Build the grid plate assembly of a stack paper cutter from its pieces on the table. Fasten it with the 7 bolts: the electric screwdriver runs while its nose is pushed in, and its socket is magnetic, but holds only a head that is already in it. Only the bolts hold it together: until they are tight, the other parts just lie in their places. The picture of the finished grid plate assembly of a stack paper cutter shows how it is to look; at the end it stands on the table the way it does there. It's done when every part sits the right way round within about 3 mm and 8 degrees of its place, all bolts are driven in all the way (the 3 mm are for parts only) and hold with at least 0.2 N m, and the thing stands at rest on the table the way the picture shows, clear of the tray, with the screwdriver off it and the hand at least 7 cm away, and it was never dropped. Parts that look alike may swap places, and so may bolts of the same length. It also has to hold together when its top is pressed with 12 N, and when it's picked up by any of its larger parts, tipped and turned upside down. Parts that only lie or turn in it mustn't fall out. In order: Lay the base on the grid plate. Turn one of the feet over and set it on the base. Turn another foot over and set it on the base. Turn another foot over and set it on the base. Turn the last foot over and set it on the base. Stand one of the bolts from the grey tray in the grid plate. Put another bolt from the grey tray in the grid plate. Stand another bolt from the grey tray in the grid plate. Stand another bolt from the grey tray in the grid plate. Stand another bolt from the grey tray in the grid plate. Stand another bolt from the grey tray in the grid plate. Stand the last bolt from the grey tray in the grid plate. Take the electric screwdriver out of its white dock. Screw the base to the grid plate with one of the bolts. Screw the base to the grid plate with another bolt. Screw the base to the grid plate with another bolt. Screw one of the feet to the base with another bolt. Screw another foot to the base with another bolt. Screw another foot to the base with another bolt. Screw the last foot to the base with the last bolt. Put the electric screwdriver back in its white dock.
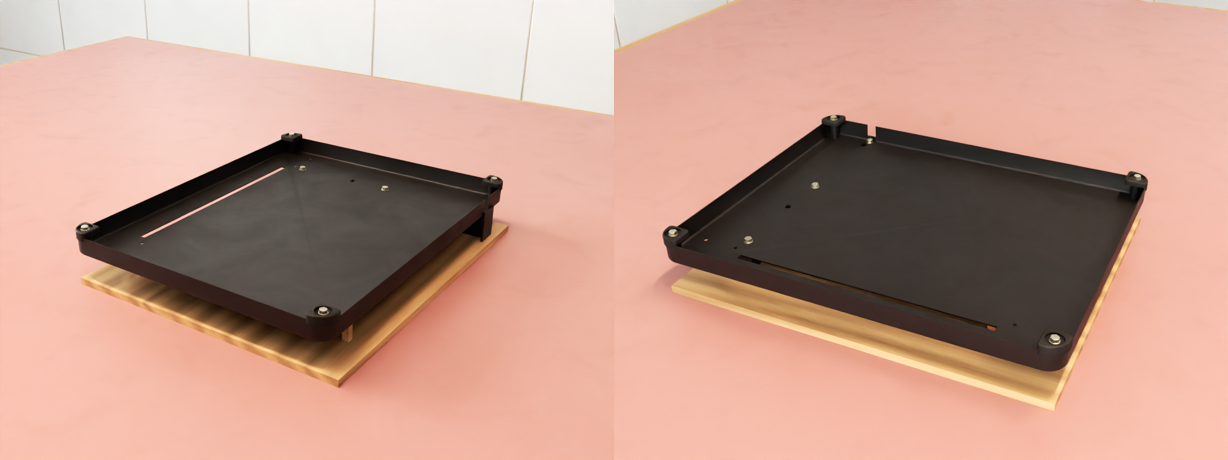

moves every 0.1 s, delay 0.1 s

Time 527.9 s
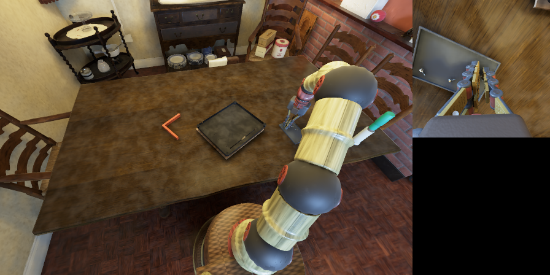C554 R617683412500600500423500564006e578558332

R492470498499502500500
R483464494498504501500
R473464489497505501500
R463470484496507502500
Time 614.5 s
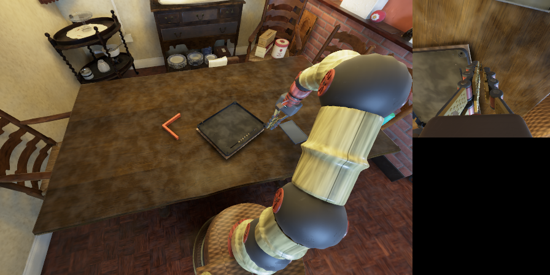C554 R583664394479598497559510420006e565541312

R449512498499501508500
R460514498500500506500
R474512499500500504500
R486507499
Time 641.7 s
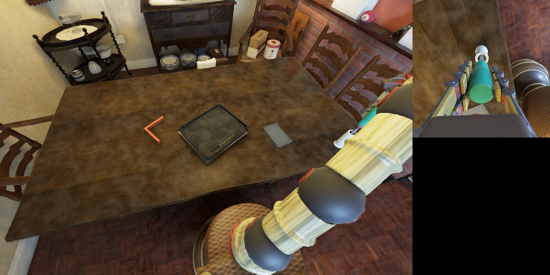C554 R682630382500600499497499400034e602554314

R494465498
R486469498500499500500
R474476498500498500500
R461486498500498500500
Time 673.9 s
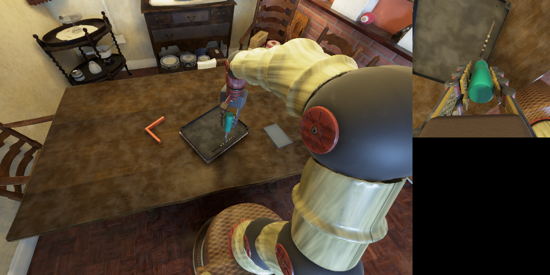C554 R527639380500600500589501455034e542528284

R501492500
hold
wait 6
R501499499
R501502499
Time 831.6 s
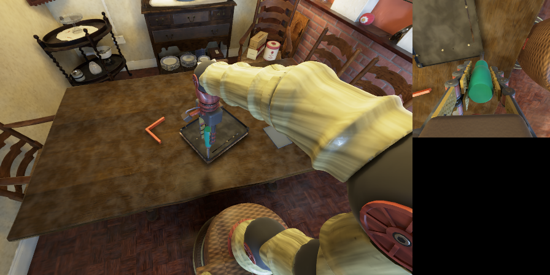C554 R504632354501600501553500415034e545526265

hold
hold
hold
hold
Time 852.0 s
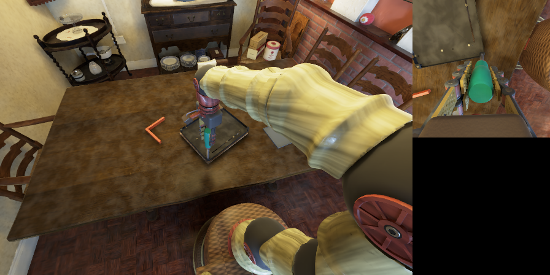C554 R504635354500600501553501415033e545526266

hold
hold
hold
hold
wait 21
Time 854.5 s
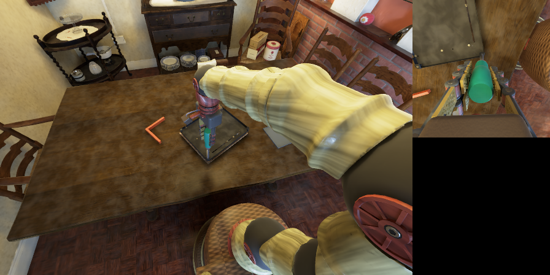C554 R504635354500600501553501415033e545526266

hold
hold
hold
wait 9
R502498499
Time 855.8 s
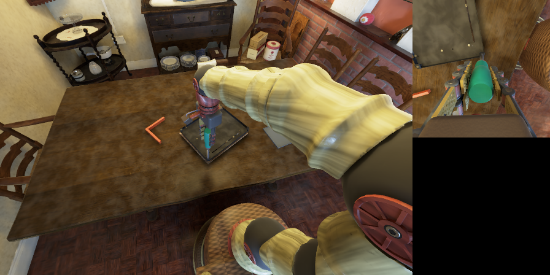C554 R504635354500600501553501415033e545526266

R502497499
R501496499
R501495499
R501495499
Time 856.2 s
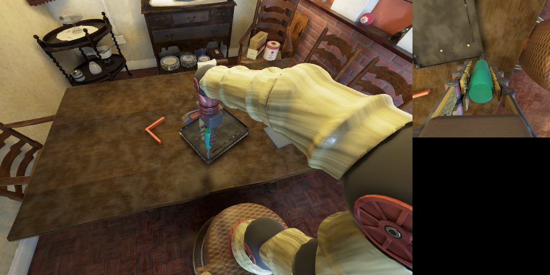C554 R505635354501600501553500415033e545526266

hold
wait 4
R501497499
R501495499
R501492500
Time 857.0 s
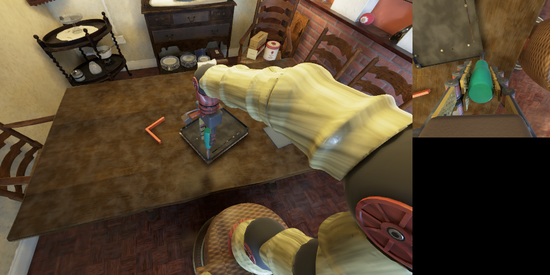C554 R504634354501600501553500415033e545526265

R502488500
R504487501
R506487502
R506490502
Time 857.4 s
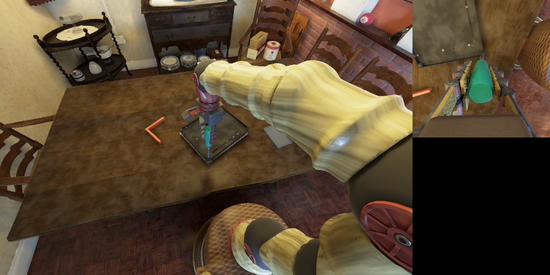C554 R505631354501600501553500415033e546526264

hold
R502497499
hold
hold
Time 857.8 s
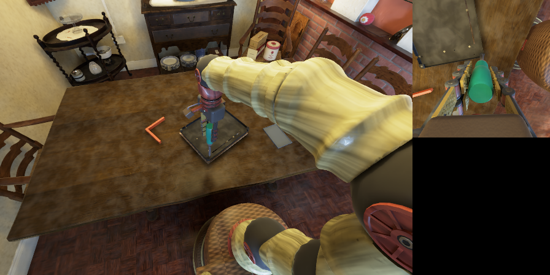C554 R506629355501600501553500415033e546526264

hold
hold
hold
hold
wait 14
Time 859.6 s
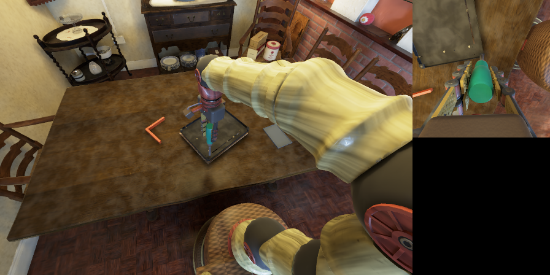C554 R506629355501600501553500415033e546526264

hold
hold
hold
hold
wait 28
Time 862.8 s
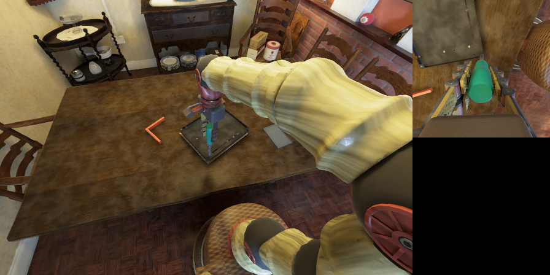C554 R506629355501600501553500415033e546526264

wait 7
R500500499
R498504498
R496508496
R497506496
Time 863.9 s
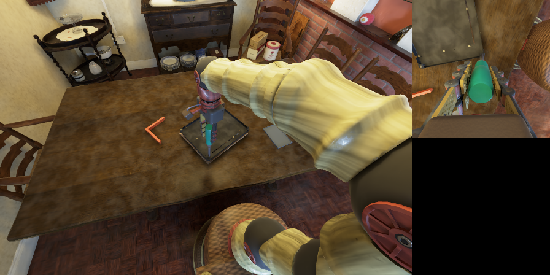C554 R505631355501600501553500415033e546526264

hold
hold
hold
hold
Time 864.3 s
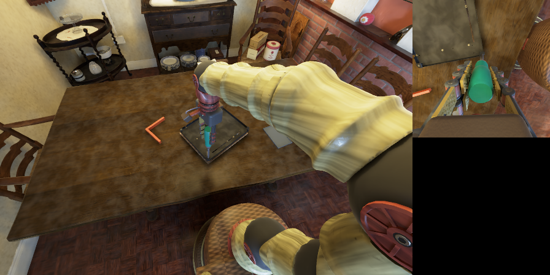C554 R505632354501600501553500415033e545526265

hold
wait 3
R501501499
R501504500
R501505499
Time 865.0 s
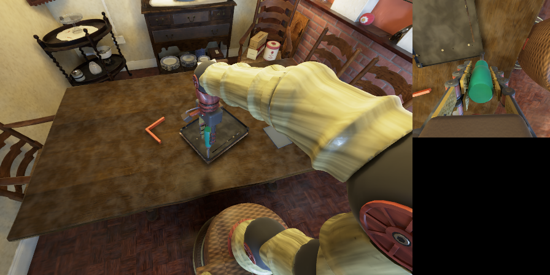C554 R504633354501600501553500415033e545526265

R501501499
hold
hold
hold
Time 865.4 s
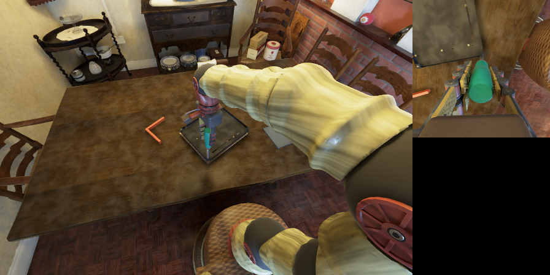C554 R504634354501600501553500415033e545526265

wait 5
R501499499
hold
R501499500
R501498500
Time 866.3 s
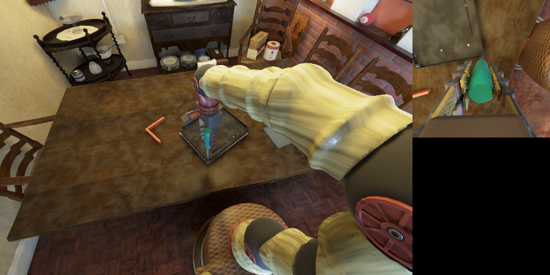C554 R504635354501600501553500415033e545526265

hold
hold
hold
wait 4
R501499499
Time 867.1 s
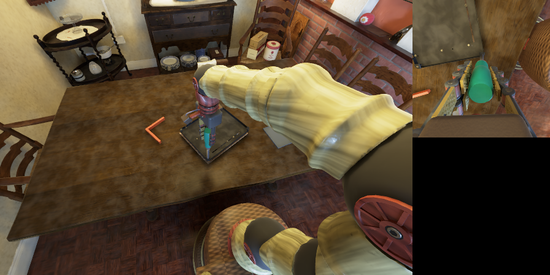C554 R504635354501600501553500415033e545526266

hold
hold
hold
hold
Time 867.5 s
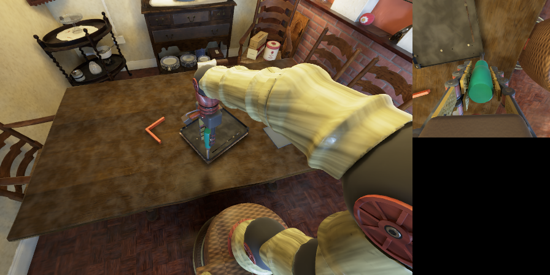C554 R504635354501600501553500415033e545526266

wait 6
R502499499
hold
hold
hold
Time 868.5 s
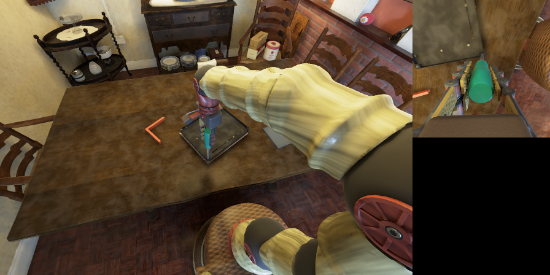C554 R504635354501600501553500415033e545526266

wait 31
R501498499
R501497499
R501496500
R501496500
hold
hold
hold
hold
hold
hold
hold
R501498500
R502498501
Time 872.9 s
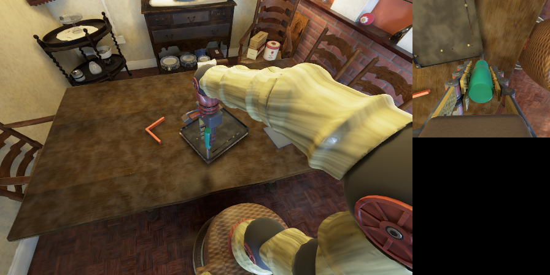C554 R504635354501600501553500415033e545526266

hold
hold
hold
hold
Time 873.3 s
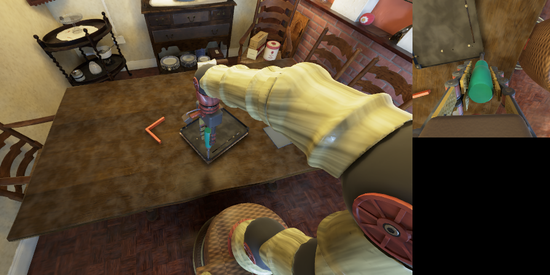C554 R505635354501600501553500415033e545526266

hold
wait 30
R502498499
hold
hold
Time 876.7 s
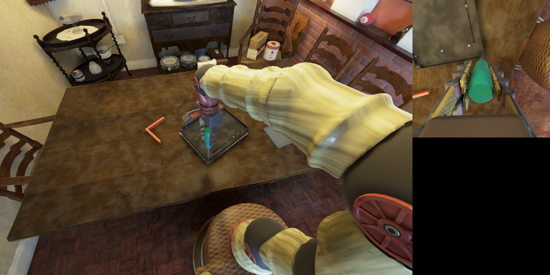C554 R505635354501600501553500415033e545526266

hold
R501498500
hold
hold
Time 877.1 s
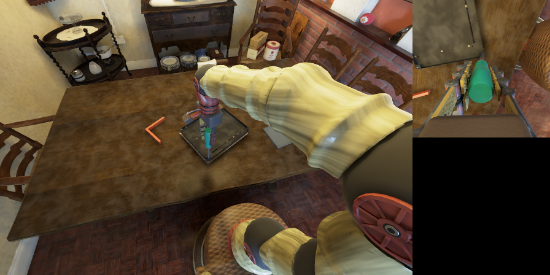C554 R505635355501600501553500415033e545526266

hold
hold
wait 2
R501499499
hold
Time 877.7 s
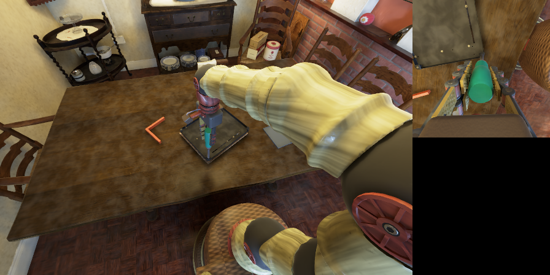C554 R505635355501600501553500415033e545526266

R501499499
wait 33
R501499499
R501500499
R501501499
R501502499
hold
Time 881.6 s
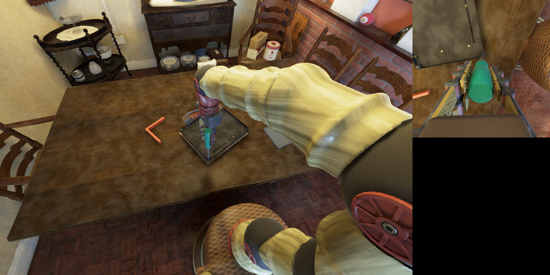C554 R505635355501600501553500415033e545526266

R501500499
hold
R501501499
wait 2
R501500499
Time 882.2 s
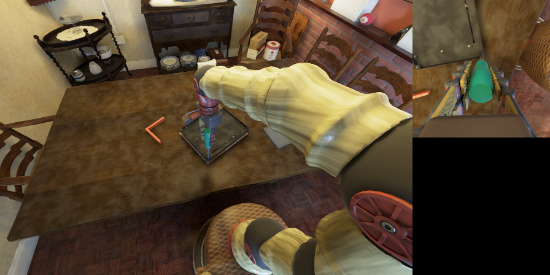C554 R504635355501600501553500415033e545527267

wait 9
R502501499
hold
R501502499
R501502499
hold
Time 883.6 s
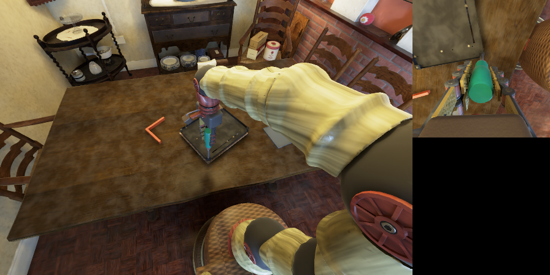C554 R505636355501600501553500415033e545527267

hold
hold
hold
R501502499
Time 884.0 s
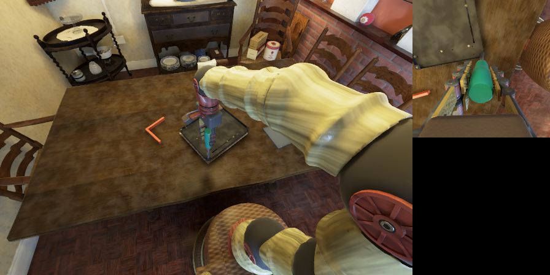C554 R505636355501600501553500415033e544527267

hold
hold
hold
hold
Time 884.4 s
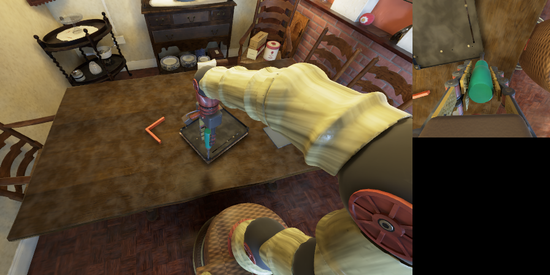C554 R504636355501600501553500415033e544527267

R502502499
hold
hold
hold
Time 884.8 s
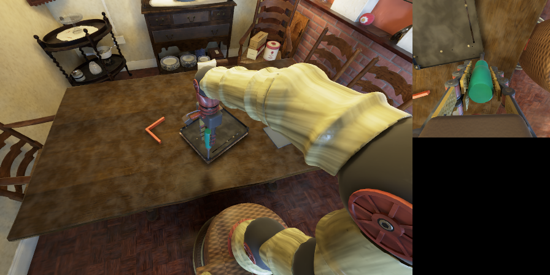C554 R505636355500600501553500415033e544527267

hold
R501502499
hold
hold
